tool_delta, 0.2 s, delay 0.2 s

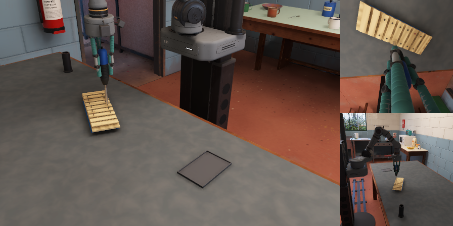R -237 435 1088, 0 100 0, -100 0 6, 34. Base. Camera 612, 1 49 87, 100 -1 0

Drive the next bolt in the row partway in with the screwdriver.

R501501498500500500486
